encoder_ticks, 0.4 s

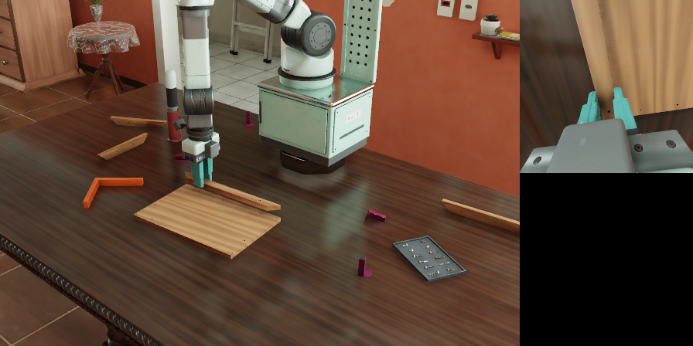R joints 19 50 11 126 -59 10 -48, 362 -90 50, 0 0 -100, 100 10 0, 23. Camera 1365 983 815, -67 -58 -46, -65 76 0
2266,2613,2177,3479,1374,2164,1497,23

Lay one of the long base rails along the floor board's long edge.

2232,2637,2140,3469,1363,2132,1518,0
